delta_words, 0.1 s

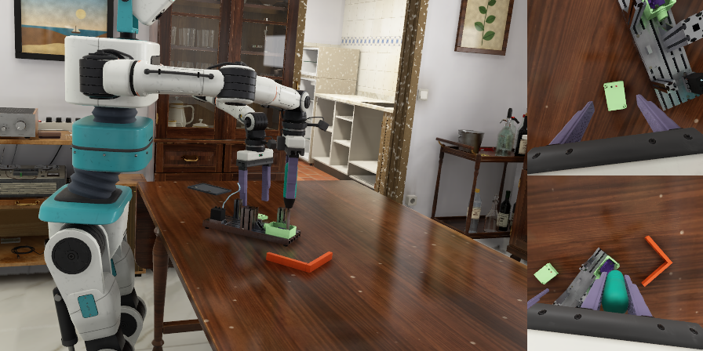R 100 373 1517, 1 100 0, 8 0 -100, 37. L 3 468 1767, 5 100 -4, -67 1 -74, 95. Base. Camera 1292, 2 21 98, 100 -7 0

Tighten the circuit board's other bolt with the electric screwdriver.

R down 3 tipaway 0 close 36 L right 0 B500500500
